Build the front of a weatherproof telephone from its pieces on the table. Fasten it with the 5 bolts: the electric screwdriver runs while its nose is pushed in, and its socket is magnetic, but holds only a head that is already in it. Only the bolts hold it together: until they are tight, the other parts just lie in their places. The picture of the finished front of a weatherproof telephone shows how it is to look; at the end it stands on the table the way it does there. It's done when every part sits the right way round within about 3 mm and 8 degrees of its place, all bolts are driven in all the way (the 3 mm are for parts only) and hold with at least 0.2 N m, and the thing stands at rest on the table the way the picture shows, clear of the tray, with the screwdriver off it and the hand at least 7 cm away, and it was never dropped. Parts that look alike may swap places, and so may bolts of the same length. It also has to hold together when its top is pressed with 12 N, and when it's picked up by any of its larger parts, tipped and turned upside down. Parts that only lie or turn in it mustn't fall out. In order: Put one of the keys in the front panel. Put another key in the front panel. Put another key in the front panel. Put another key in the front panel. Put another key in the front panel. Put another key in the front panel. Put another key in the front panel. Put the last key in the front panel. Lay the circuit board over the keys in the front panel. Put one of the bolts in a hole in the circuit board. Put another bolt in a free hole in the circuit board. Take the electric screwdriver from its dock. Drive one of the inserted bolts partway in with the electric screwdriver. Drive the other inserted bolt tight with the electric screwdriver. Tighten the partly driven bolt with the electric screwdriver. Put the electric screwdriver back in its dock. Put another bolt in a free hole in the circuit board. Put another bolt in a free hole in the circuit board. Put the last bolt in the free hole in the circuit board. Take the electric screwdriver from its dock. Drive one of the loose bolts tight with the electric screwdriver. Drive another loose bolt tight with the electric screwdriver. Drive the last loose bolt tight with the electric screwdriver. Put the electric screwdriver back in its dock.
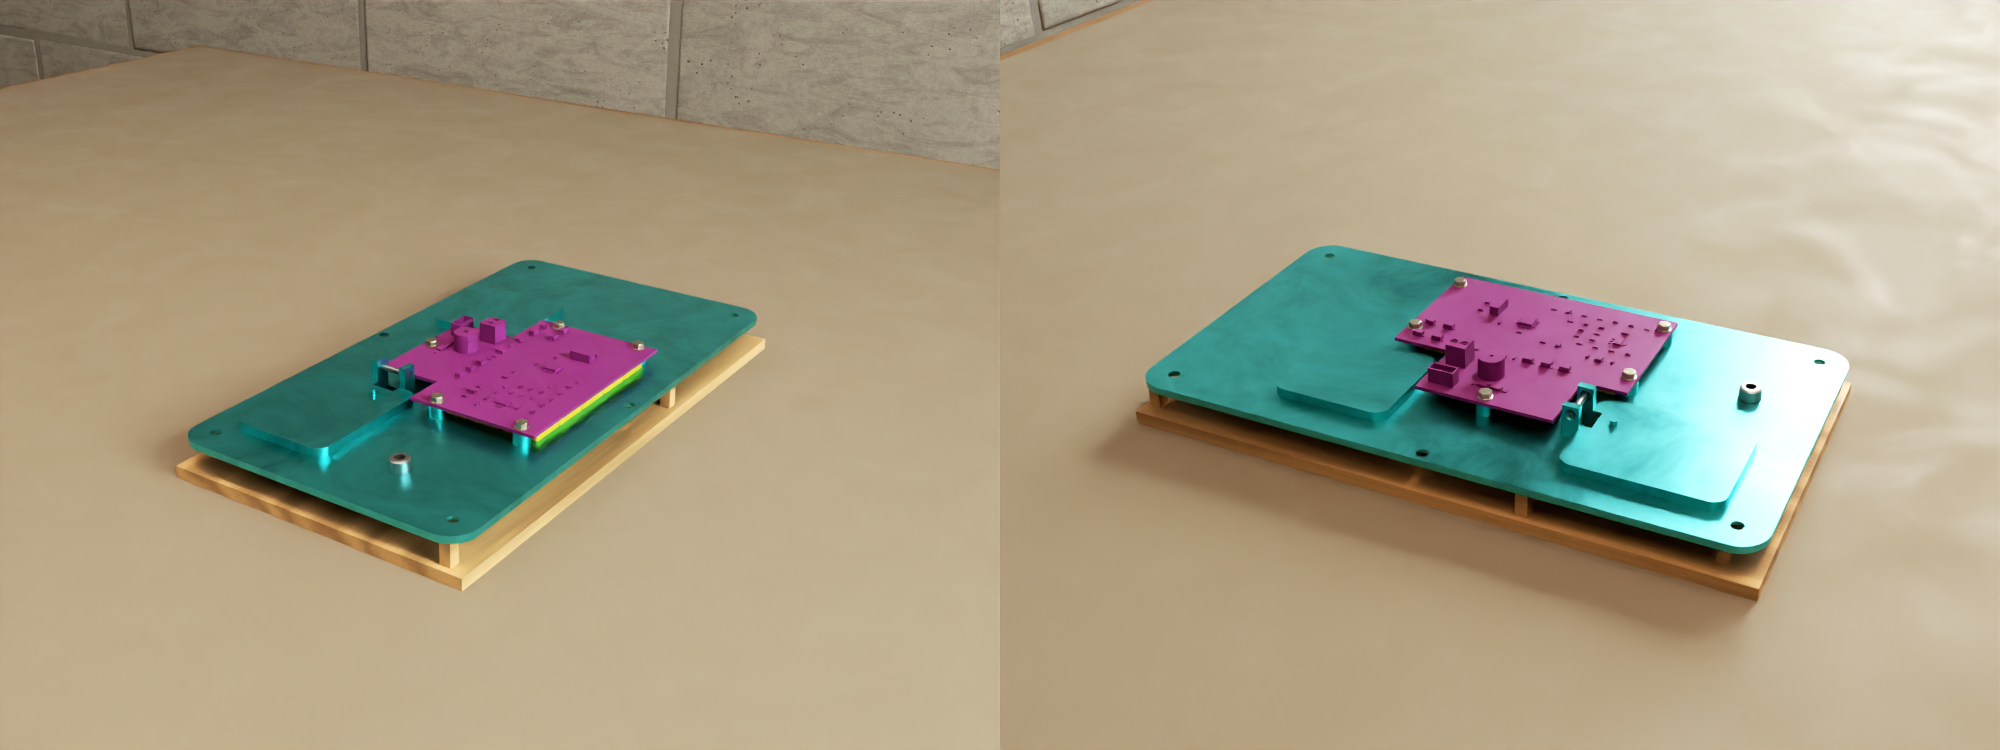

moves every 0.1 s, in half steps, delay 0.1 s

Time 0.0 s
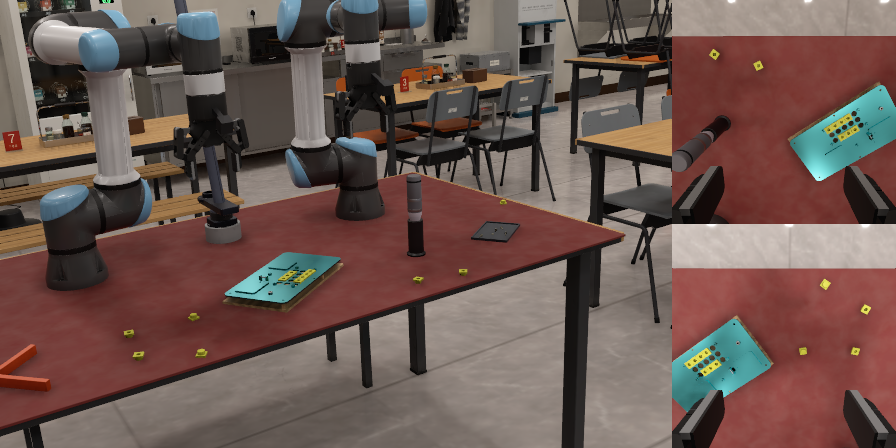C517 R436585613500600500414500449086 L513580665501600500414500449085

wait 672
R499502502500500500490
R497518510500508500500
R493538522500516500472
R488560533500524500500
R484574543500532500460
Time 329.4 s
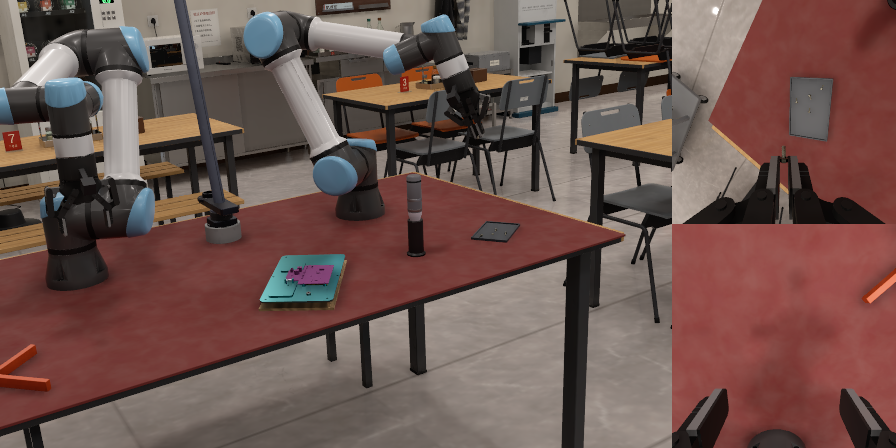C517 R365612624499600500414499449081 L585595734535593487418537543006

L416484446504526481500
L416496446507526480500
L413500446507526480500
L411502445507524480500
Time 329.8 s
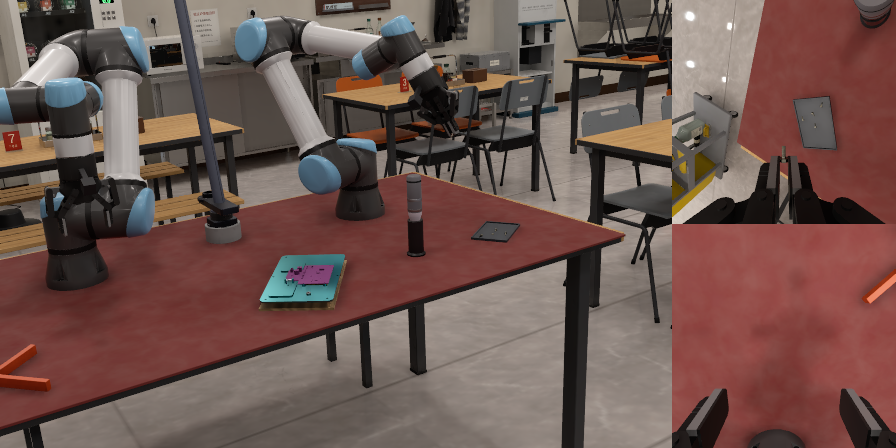C517 R365612624499600500414499449081 L566591723545588483434546560006

L411504445507524480500
L413502446507522480500
L411500445507522480500
L410500444510522480500
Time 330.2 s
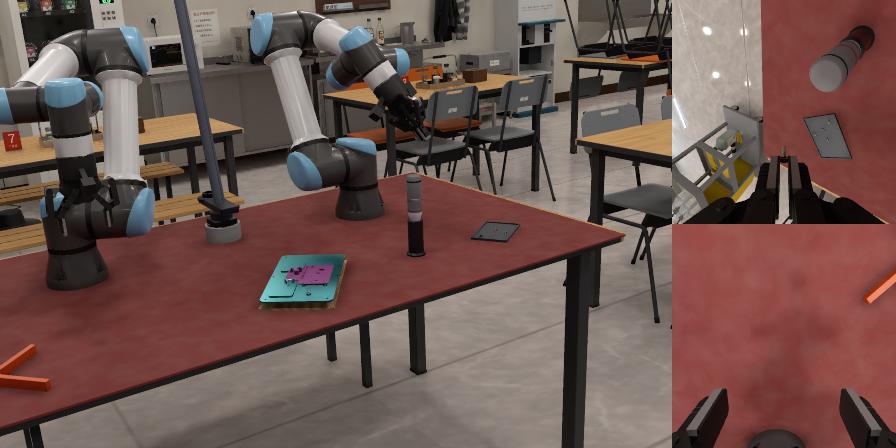C517 R365612624499600500414499449081 L547591711555581479453550573006

L411500445511522481500
L411500445513520479500
L416500446513520479500
L413500446511520478500
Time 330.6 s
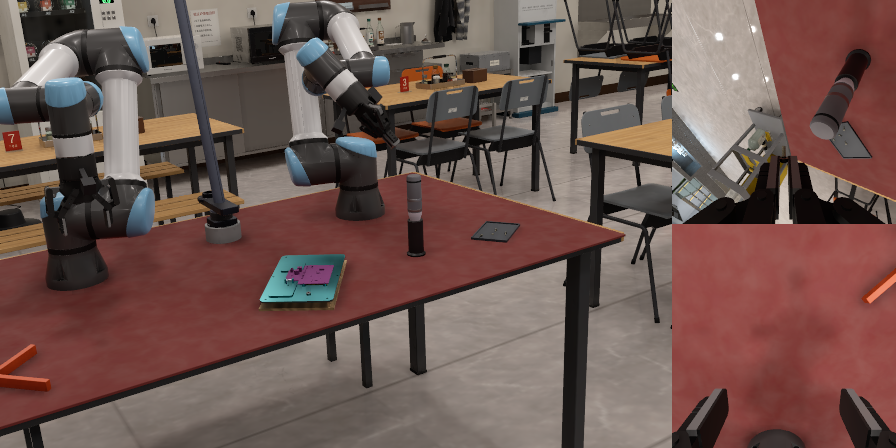C517 R365612624499600500414499449081 L527591699564573477474549583006

L413502449511520478500
L415510450514520478500
L419524451515522476500
L430548456516522475500
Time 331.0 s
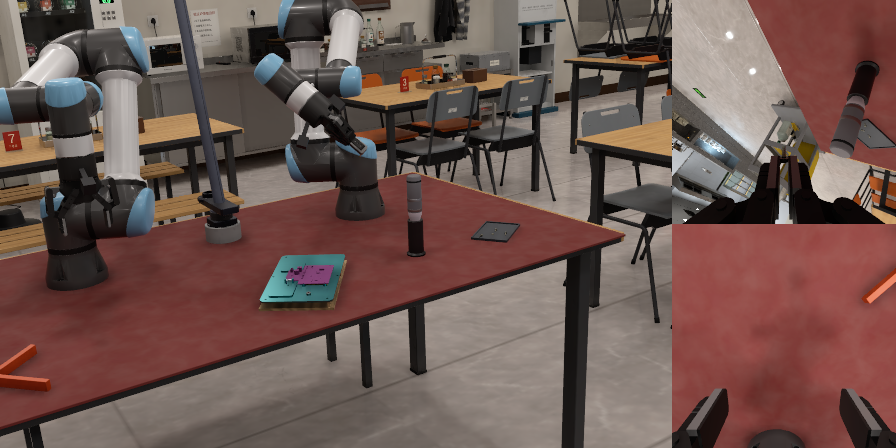C517 R365612624499600500414499449081 L508592687572564473495543590006

L441570462518520476500
L457588471518518476500
L470598480518516476500
L476604485518514476500
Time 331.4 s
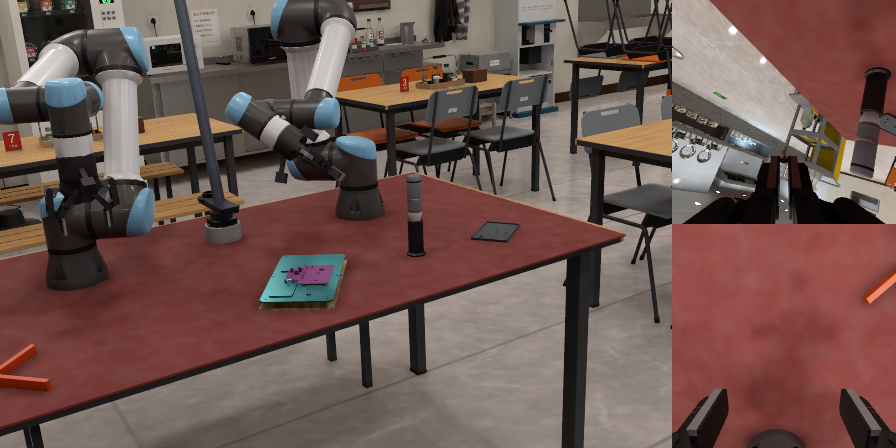C517 R365612624499600500414499449081 L495608680579553470515530594006

L478604486518514476500
L479600485515514476500
L478600486517514477500
L479590487515512479500
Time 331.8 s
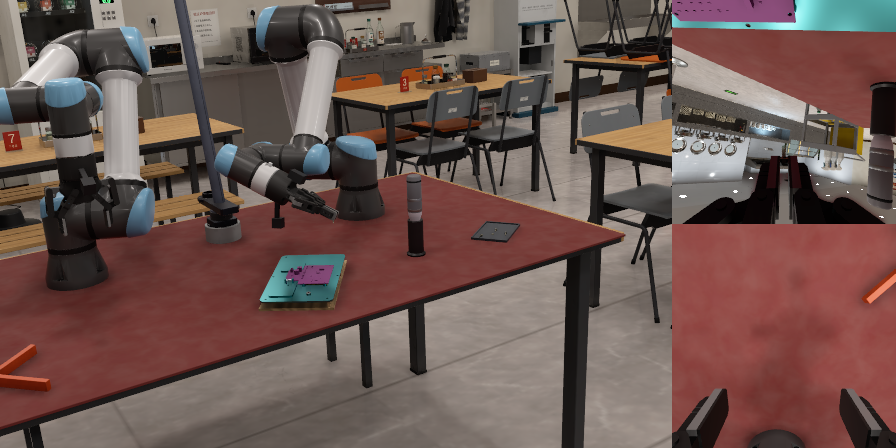C517 R365612624499600500414499449081 L490630677585542468529513595006

L480584490513510482500
L488568493509508487500
L494546495505506494500
L498532499
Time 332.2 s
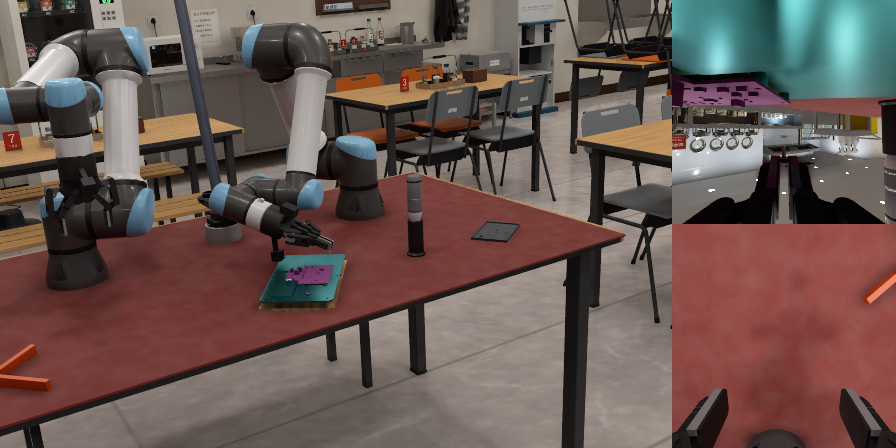C517 R365612624499600500414499449081 L486646675588535466536501593006

L500520500500500500500
L500510500
L500504500
hold
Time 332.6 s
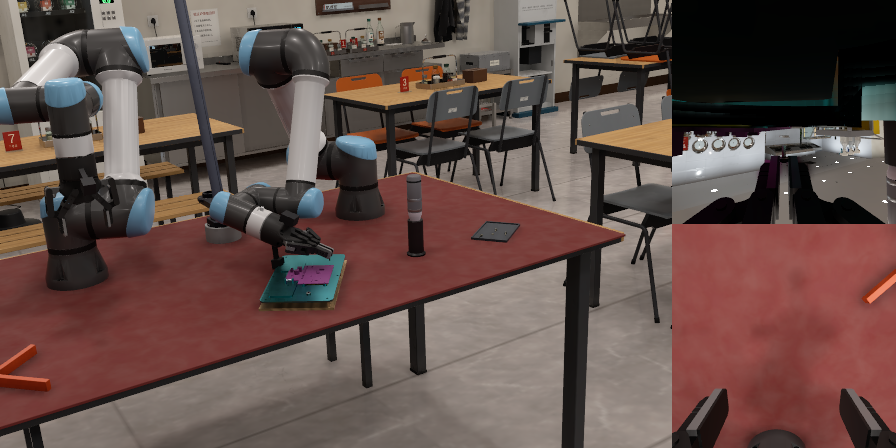C517 R365612624499600500414499449081 L486650675588534466536501593006

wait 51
L500502500
L500508500
L500510500
L500510500
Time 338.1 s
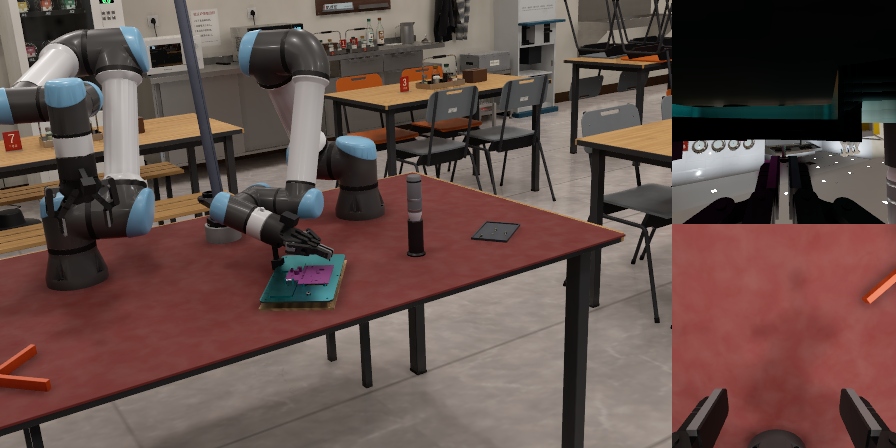C517 R365612624499600500414499449081 L486651675587534466536501593006

L500508500
L500506500
L500506500
hold
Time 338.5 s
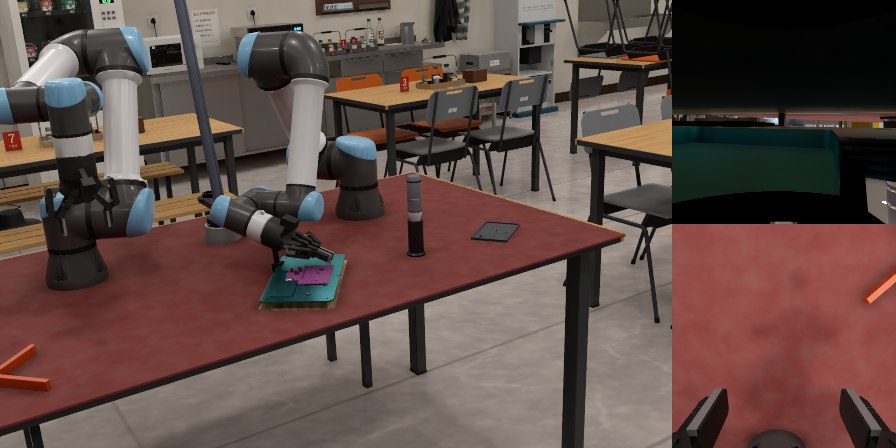C517 R365612624499600500414499449081 L486653675587534466536501593006

L500502500
L500502500
hold
L502502501
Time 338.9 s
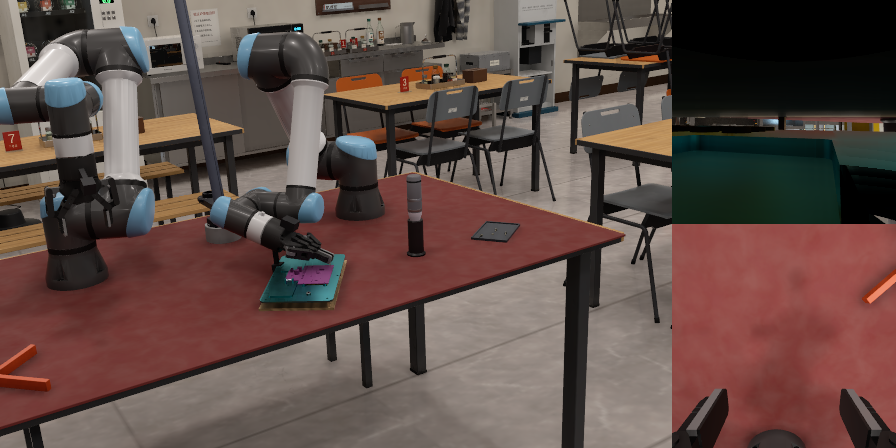C517 R365612624499600500414499449081 L486653675587534466536501593006

L502502501
L500504500
hold
L500502500
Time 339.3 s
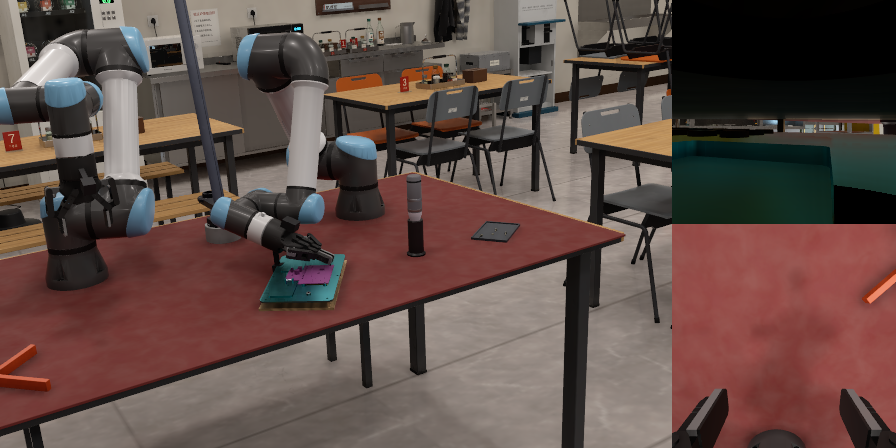C517 R365612624499600500414499449081 L486654675587534466536501593006

L500502500
hold
L500502500
L500502500
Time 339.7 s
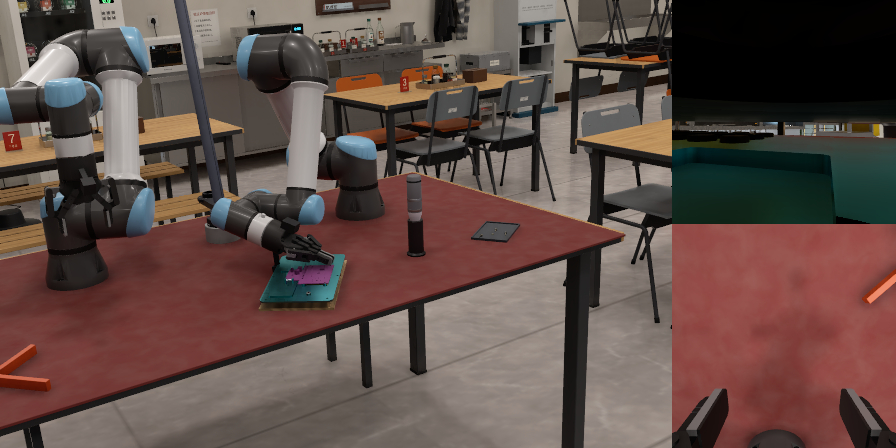C517 R365612624499600500414499449081 L486654675587534466536501593006

hold
hold
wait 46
L500502500500500500514
L500502500500500500504
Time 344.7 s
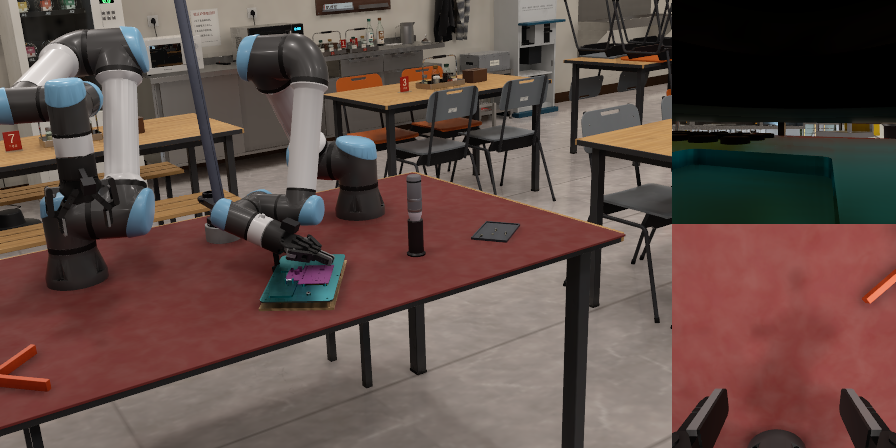C517 R365612624499600500414499449081 L486655675587534466536501593006

hold
L499498502
L496494502
L494488501
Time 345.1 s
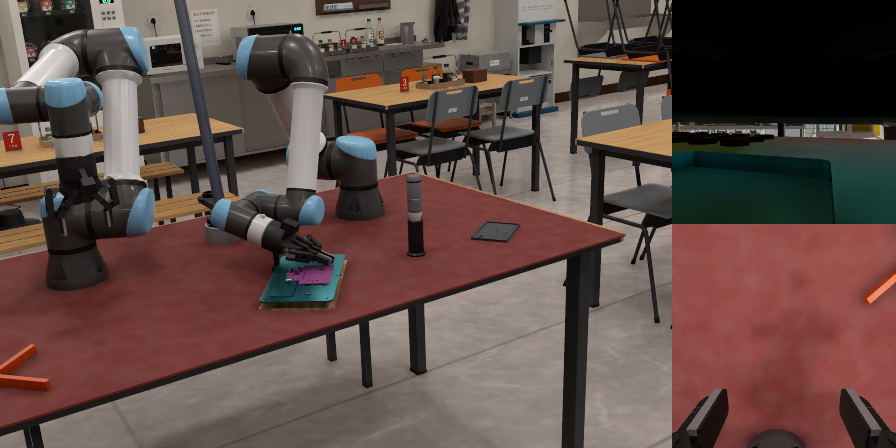C517 R365612624499600500414499449081 L486655675587534466536501593010

L493482502
L496468502
L500452503
L510432507497496508500
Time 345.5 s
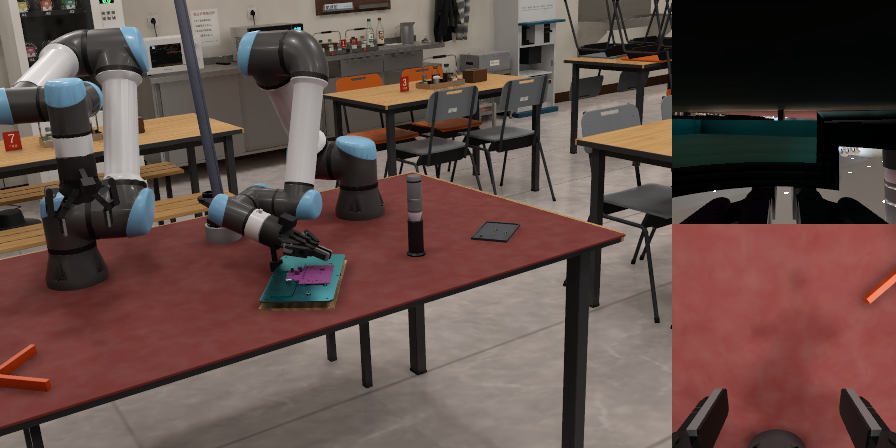C517 R365612624499600500414499449081 L485650675587534466536501593010

L519412511493492517500
L522400514489490522500
L523396517489490522500
L523396517491488523500
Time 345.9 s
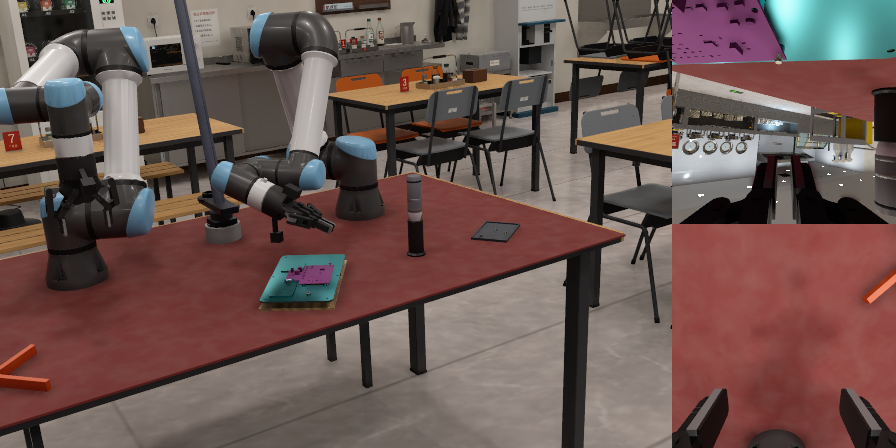C517 R365612624499600500414499449081 L488632677585541467532510594010

L521398515489488525500
L524400518488488523500
L532404521488488523500
L545414523489488525500
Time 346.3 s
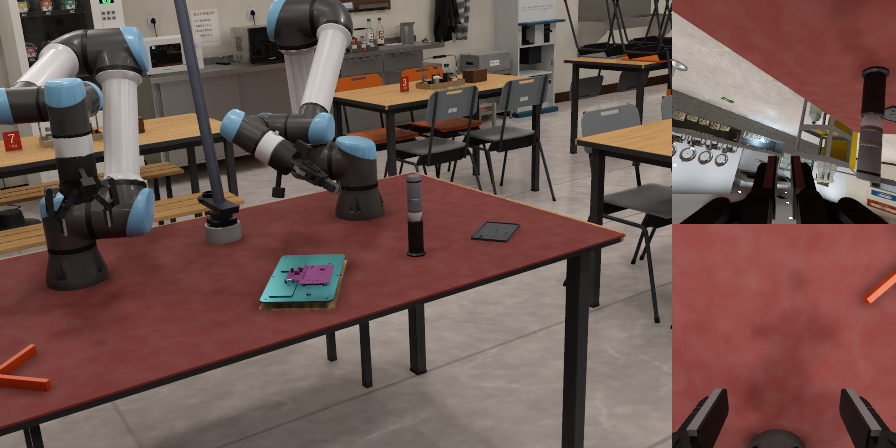C517 R365612624499600500414499449081 L493610681580552470521523595010

L558428530491486526504
L573448539491484526500
L586468545489482525496
L592486550491482523500
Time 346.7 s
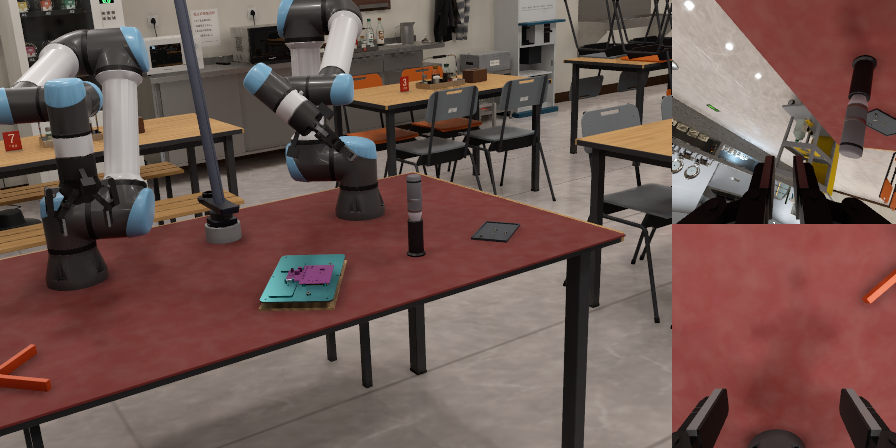C517 R365612624499600500414499449081 L506594688571565472506533594014

L591498552492484521500
L594504551493484520500
L593506548493484520500
L591504549493484520500
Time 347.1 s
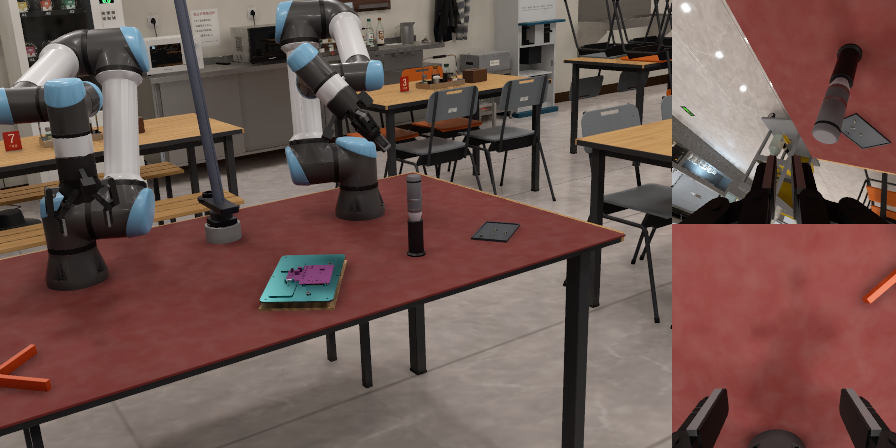C517 R365612624499600500414499449081 L527593699562574476489539591011

L589500551495484521504
L588500552496484519500
L590498553496482519500
L588500552496482519497
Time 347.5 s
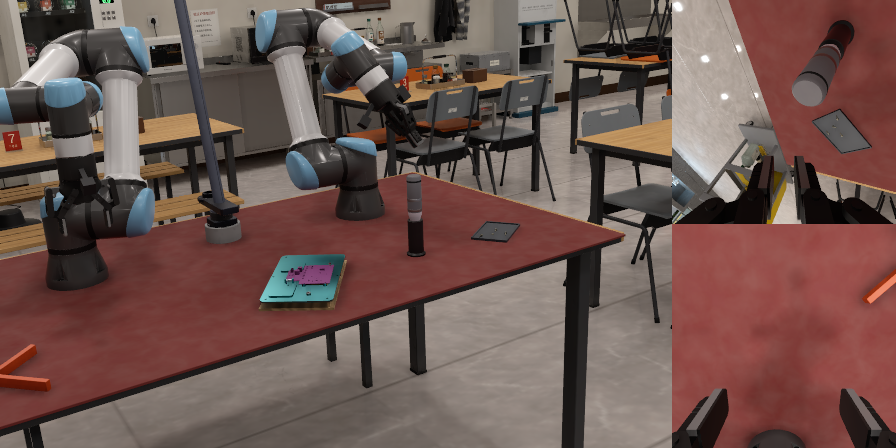C517 R365612624499600500414499449081 L547594710553582479472540587015

L588502552496480519500
L588502552497480518500
L588500552499482519500
L587510551497480520500
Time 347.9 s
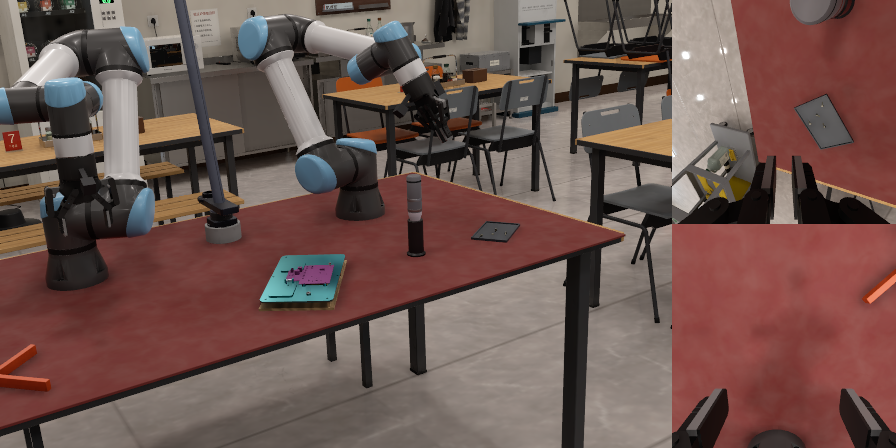C517 R365612624499600500414499449081 L566594722543589483454537581012

L586524548497478520500
L575546543500476520500
L563568536502476521500
L547586527503476520500
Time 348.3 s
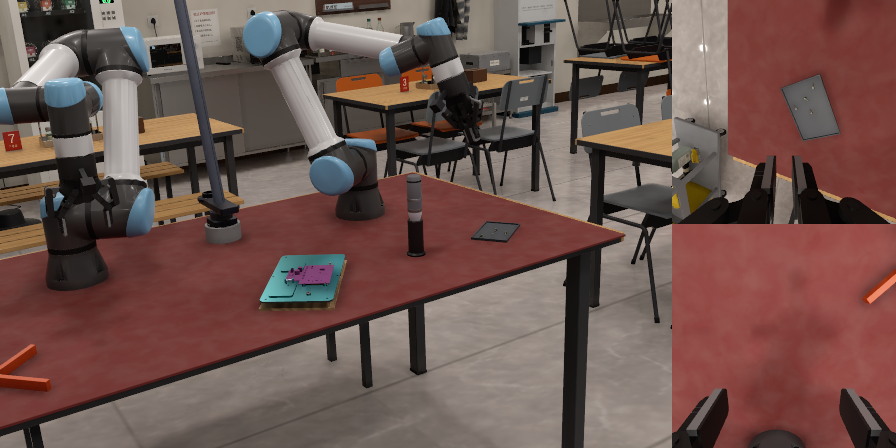C517 R365612624499600500414499449081 L584599732530595488436529571012

L536598519503478517500
L527602514503478517500
L521604515503478517500
L521602515504480515500
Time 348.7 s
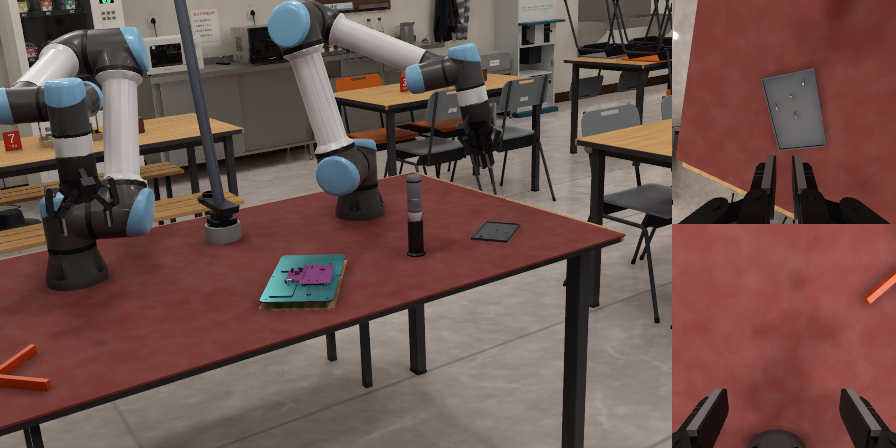C517 R365612624499600500414499449081 L593620737517598493422517560012

L519606514504480515500
L519600511502480514500
L519594509502482514500
L514576505500488510500
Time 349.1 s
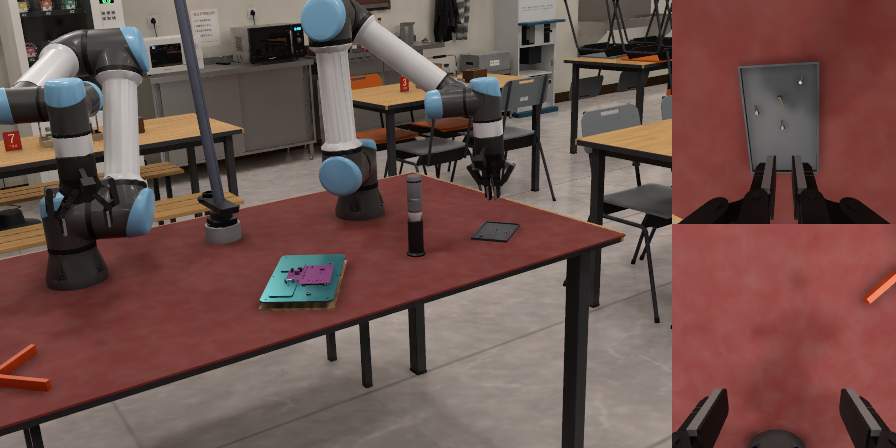C517 R365612624499600500414499449081 L598642740505600497412505547012

L506558502501492506500
L502538501
L502524501
L502512501
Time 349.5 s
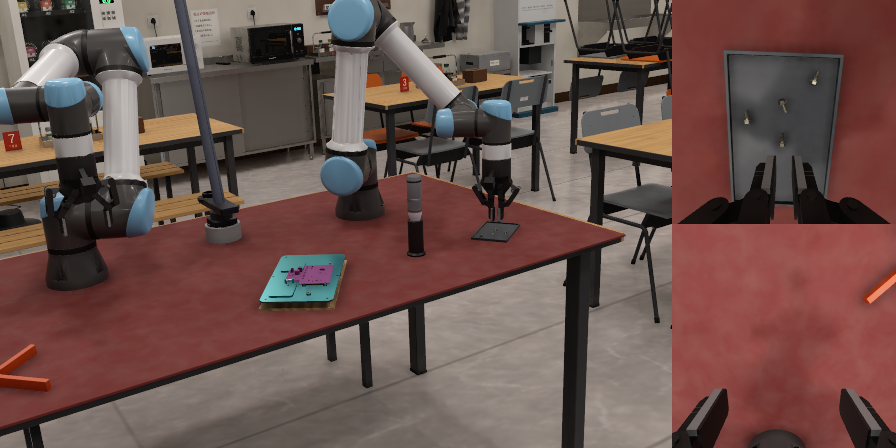C517 R365612624499600500414499449081 L600656741499600498409500541012

hold
L500500500
hold
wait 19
L500504500
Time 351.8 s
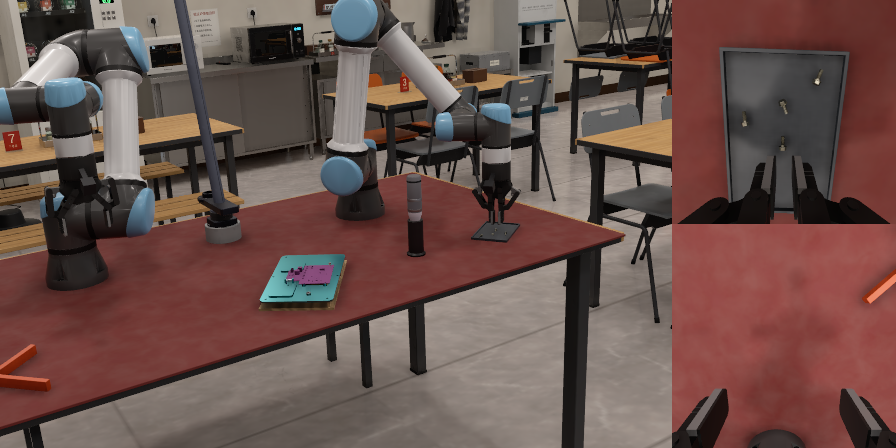C517 R365612624499600500414499449081 L600657741500600498409500541012

L501508498500498500500
L500510497500496500500
L500510497
L500510500
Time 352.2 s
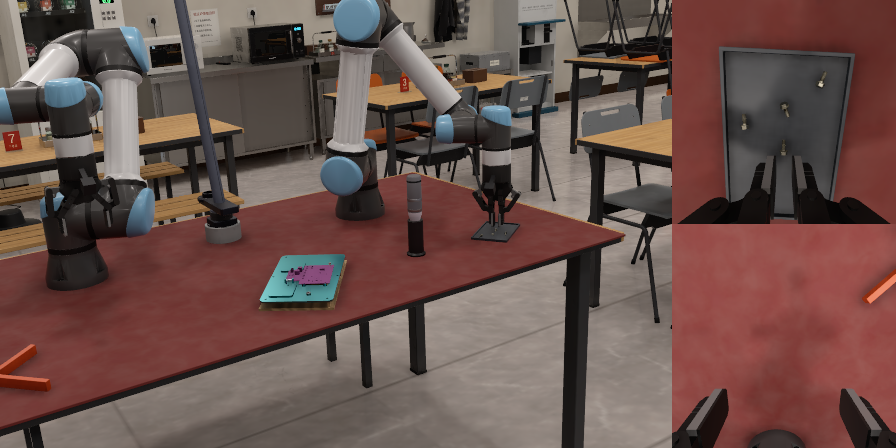C517 R365612624499600500414499449081 L600659741500600498408500539012

L500510500
L500510500
L500508500
L500506500
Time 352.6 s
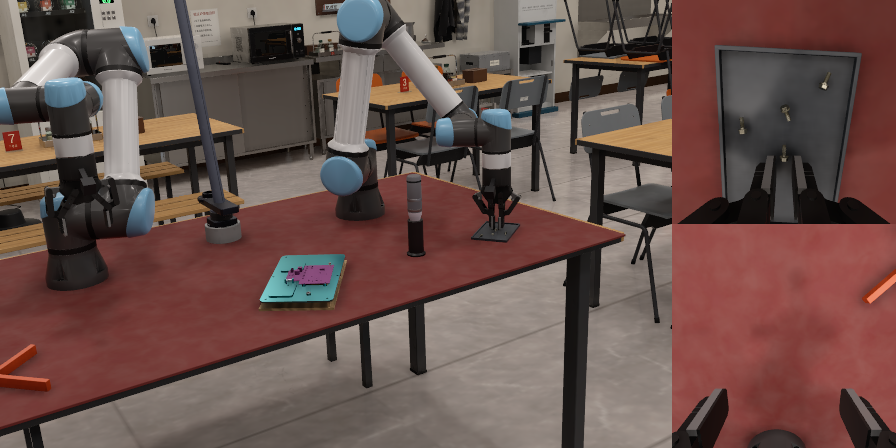C517 R365612624499600500414499449081 L600661741500600498408500539012

L500504500
L500500500
hold
hold
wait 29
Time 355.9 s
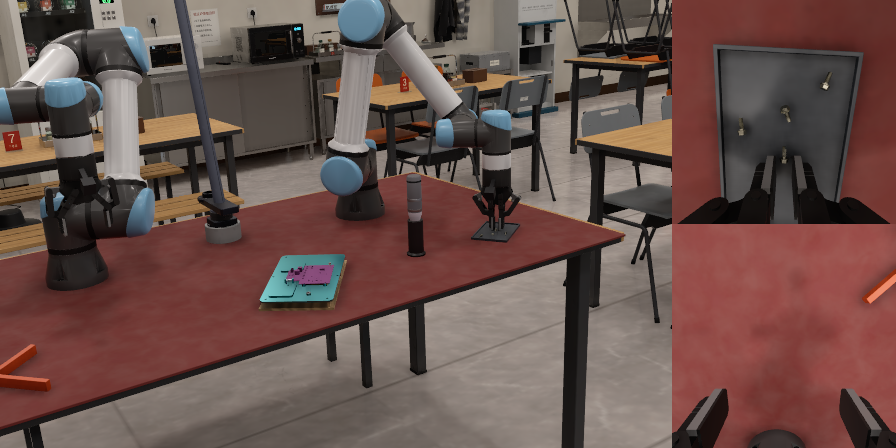C517 R365612624499600500414499449081 L600662741500600498408500539012

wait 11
L500500500500500500488
hold
hold
hold
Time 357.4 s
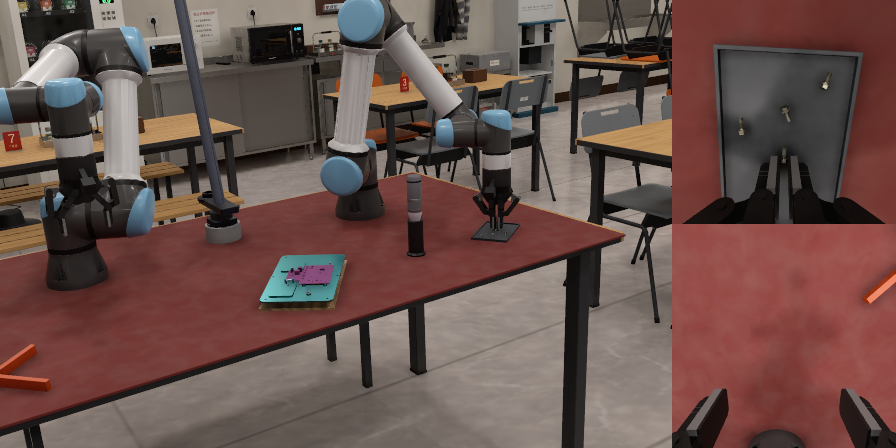C517 R365612624499600500414499449081 L600662741500600498408500539006

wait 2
L500498500
L500494500
L500492500
L500490500
L500478500
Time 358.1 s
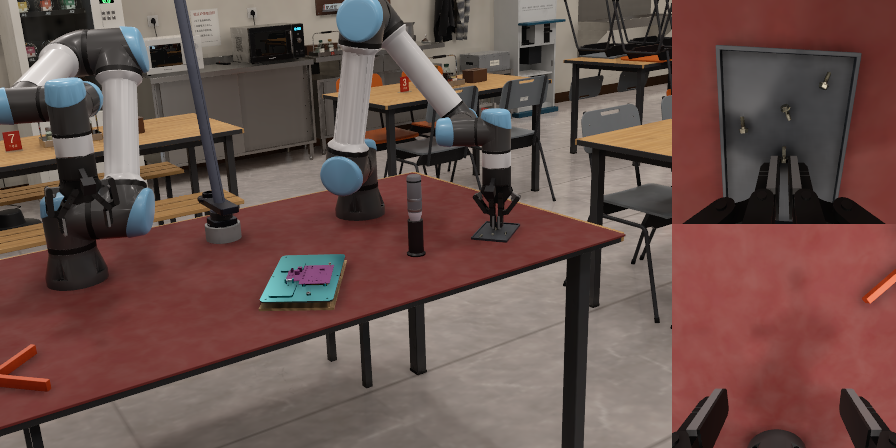C517 R365612624499600500414499449081 L600661741500600498408501539006

L501456498
L496434495501504496500
L487412488500512490500
L479398485499516487500
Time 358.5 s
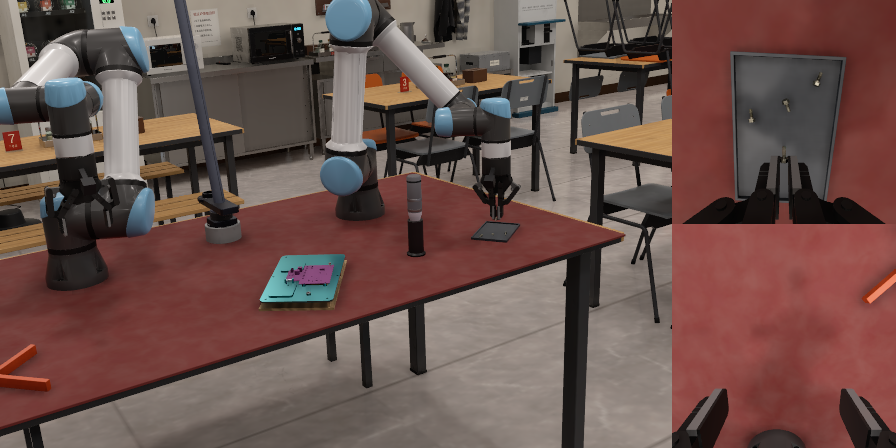C517 R365612624499600500414499449081 L600652740501600498408502540006

L476396485499516487500
L479394485501516486500
L482398484501518486500
L482398484501518486500
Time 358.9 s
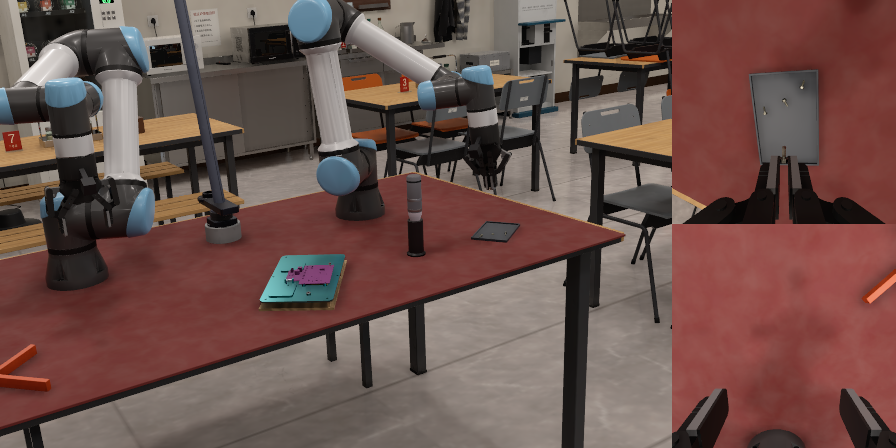C517 R365612624499600500414499449081 L595629737512599497415512551006

L480396483499518484500
L474398481499518484500
L464404474500518483500
L452418465503520482500
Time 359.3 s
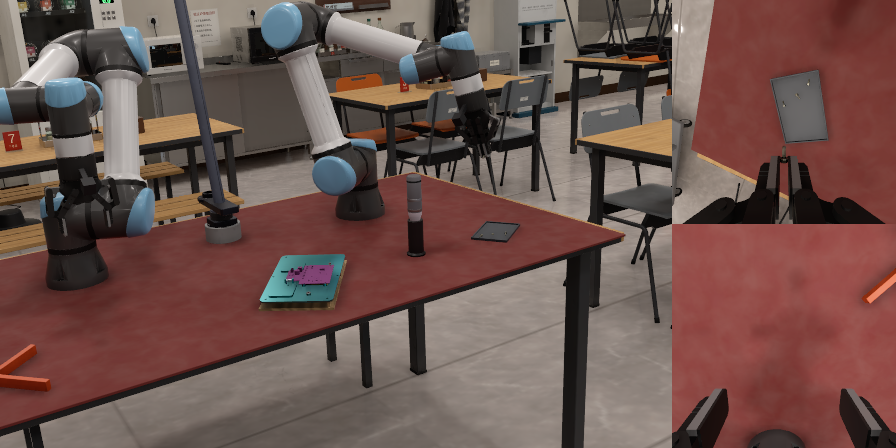C517 R365612624499600500414499449081 L590606733524597494425523562006

L434438454503520482500
L423462446503518482500
L416482441503518482500
L416496439505518484500
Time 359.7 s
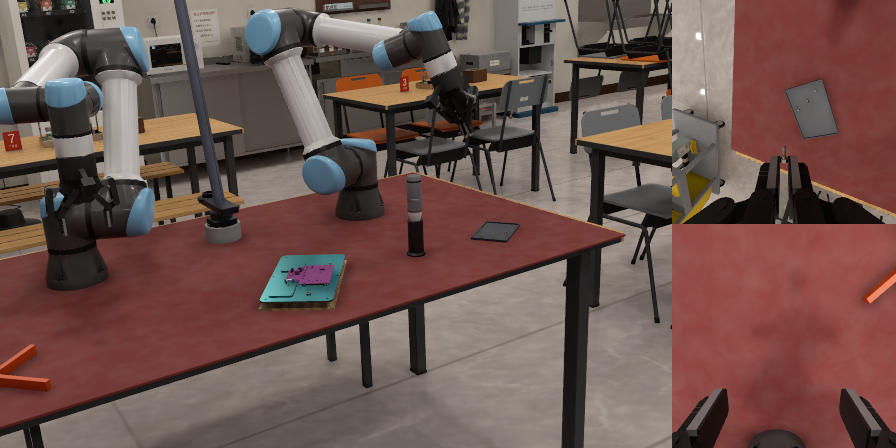C517 R365612624499600500414499449081 L576592724536593492438531572006

L411500435503516482500
L413502436503516482500
L413502436503516485500
L412504438503516485500
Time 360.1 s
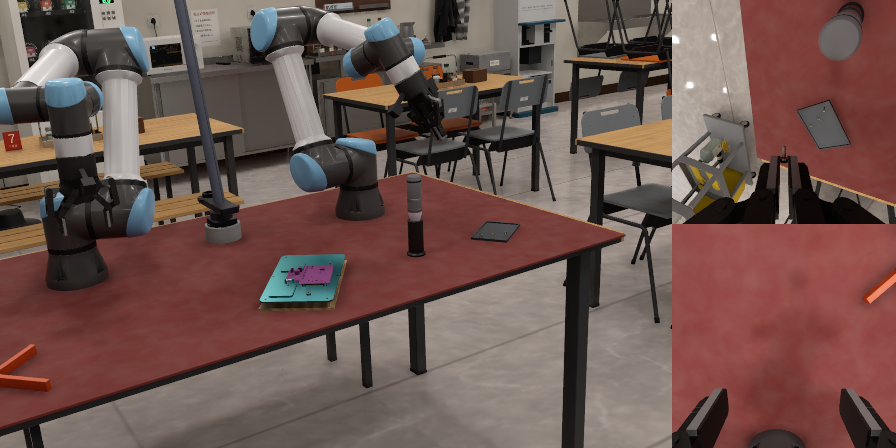C517 R365612624499600500414499449081 L557591710548587489453536580006

L408502435505516484500
L412500438505516484500
L413500439506514485500
L413500439507514483500
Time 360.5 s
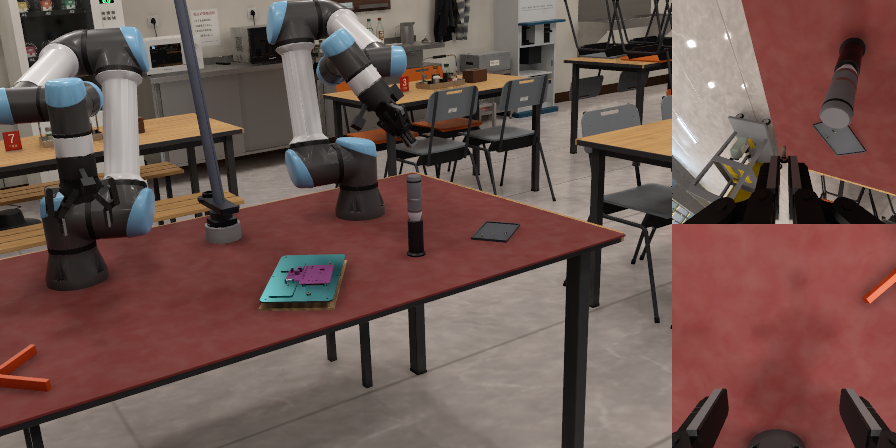C517 R365612624499600500414499449081 L537591696557581486467538586006

L414502437509514481500
L414502437509514484500
L414502437509512484500
L413502436507512483500
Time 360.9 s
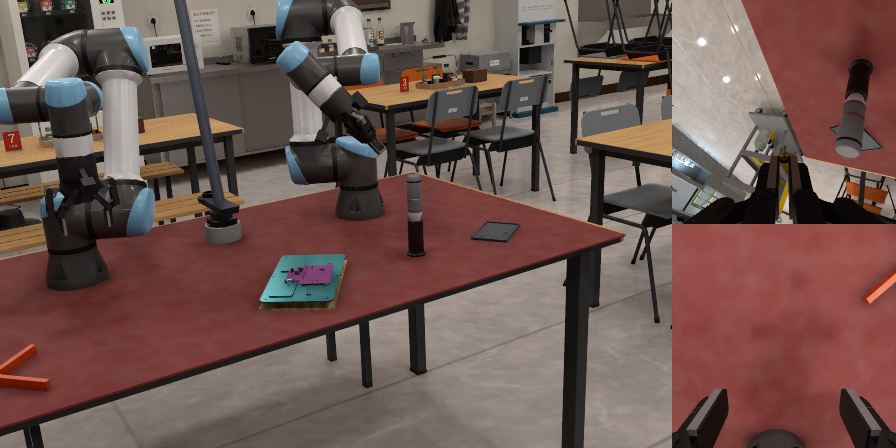C517 R365612624499600500414499449081 L518591683566574485481536591006

L413502436509514481500
L416504436510514483500
L416510436510512483500
L422524441509512481500
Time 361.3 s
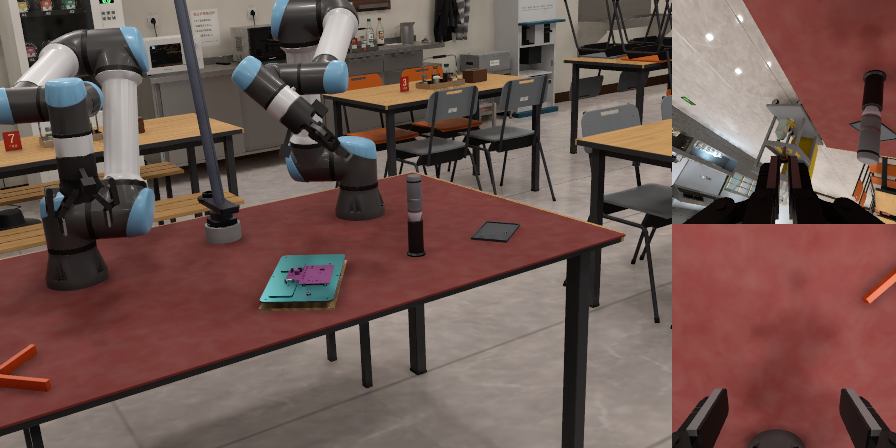C517 R365612624499600500414499449081 L498591668574566483494531595006

L429546445511514478500
L441568455513514479500
L456590465513512479500
L471598479511510481500
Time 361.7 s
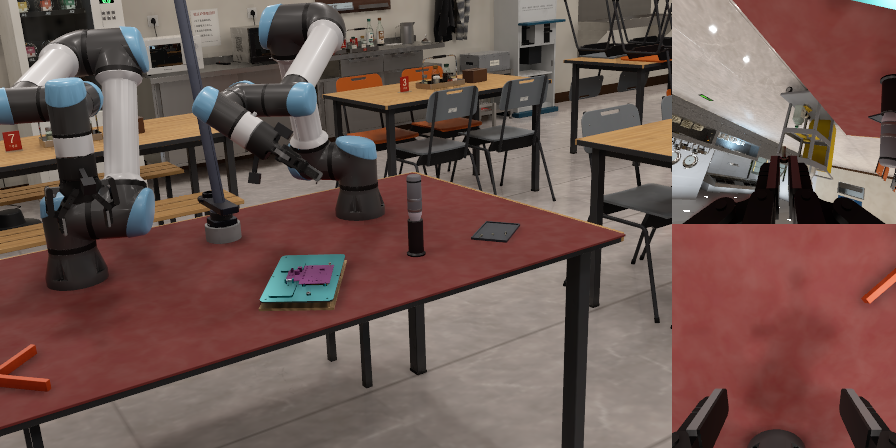C517 R365612624499600500414499449081 L482601657581555481507522597006

L476606485513510479500
L477606488511510481500
L479608487511508481500
L482602484510508483500
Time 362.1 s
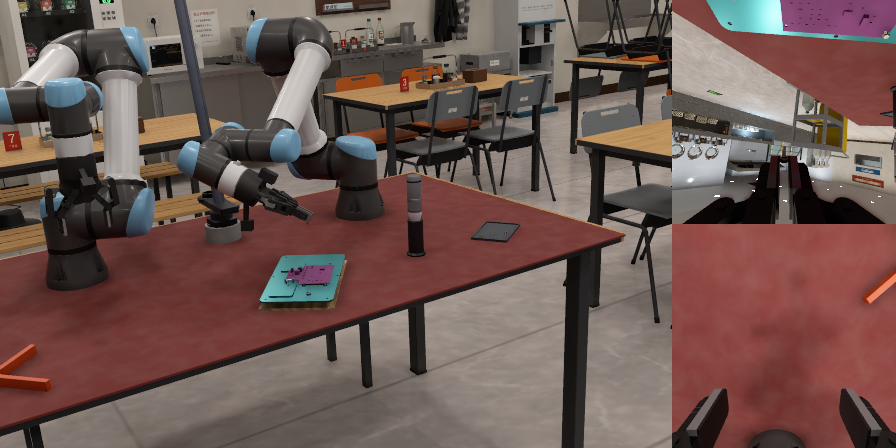C517 R365612624499600500414499449081 L476623653587544480516511598006

L483592485512508484500
L485580489509508487500
L490564493
L495542496501502498500
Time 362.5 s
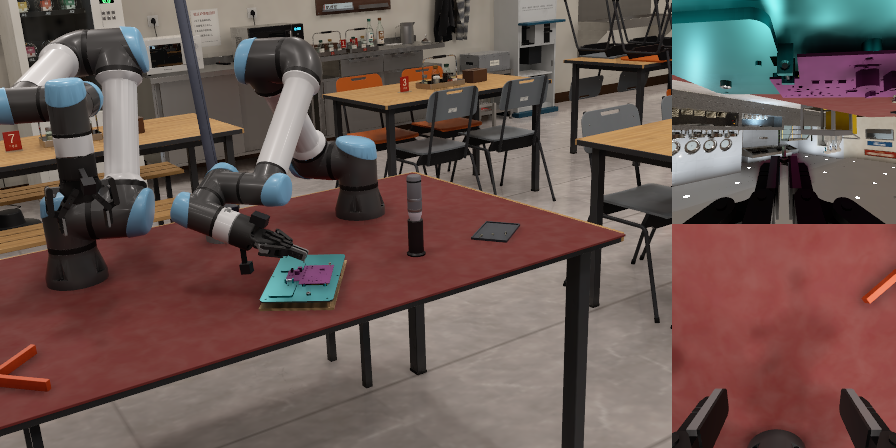C517 R365612624499600500414499449081 L472644650591535479522501597006

L497528498501502498500
L498516499
L500506500
hold
